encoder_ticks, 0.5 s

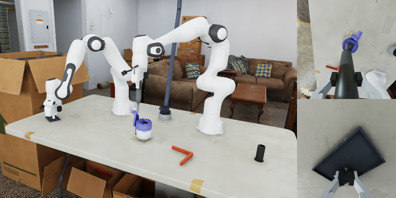R joints -28 31 -12 131 19 19 13, 437 -711 21, 0 0 -100, -93 -36 0, 8. L joints 11 -4 34 120 3 63 -35, 433 -20 350, 1 0 -100, -98 -19 -1, 33. Camera 1617 576 662, -87 -39 -28, -42 91 4
1729,2399,1908,3542,2259,2269,2194,8,2173,1998,2433,3416,2077,2763,1645,33

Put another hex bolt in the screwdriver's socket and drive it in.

1740,2403,1900,3542,2276,2268,2182,9,2173,1997,2433,3415,2078,2765,1645,20
